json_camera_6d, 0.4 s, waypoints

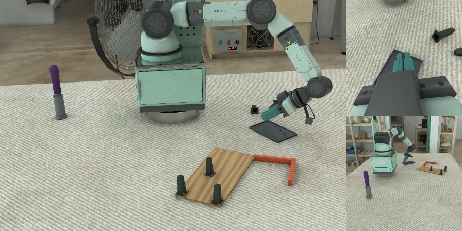R 338 2 1844, -72 44 54, 37 -41 83, 6. Camera 840, -4 -91 -42
{"arm": {"position": [0.338, 0.002, 1.844], "rotation": [-0.589, -0.798, -0.133, 0.374, -0.414, 0.830], "gripper": 0.006}}

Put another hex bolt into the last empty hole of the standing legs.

{"arm": {"position": [0.313, -0.026, 1.765], "rotation": [-0.637, -0.769, 0.053, 0.475, -0.338, 0.812], "gripper": 0.004}}
